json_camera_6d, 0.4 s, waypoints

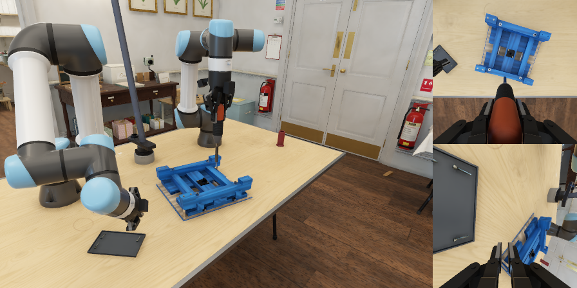R -245 213 851, 4 36 93, -5 -93 36, 10. L 7 -100 925, -3 93 37, 68 -25 69, 36. Camera 624, 4 -92 -38
{"right": {"position": [-0.245, 0.213, 0.851], "rotation": [-0.998, 0.065, 0.019, -0.054, -0.931, 0.361], "gripper": 0.010}, "left": {"position": [0.007, -0.100, 0.925], "rotation": [-0.734, -0.271, 0.623, 0.679, -0.252, 0.689], "gripper": 0.036}}

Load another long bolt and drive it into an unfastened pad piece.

{"right": {"position": [-0.246, 0.228, 0.841], "rotation": [-0.798, 0.470, -0.377, -0.602, -0.652, 0.461], "gripper": 0.010}, "left": {"position": [0.085, -0.090, 0.966], "rotation": [-0.734, -0.267, 0.624, 0.678, -0.257, 0.688], "gripper": 0.001}}
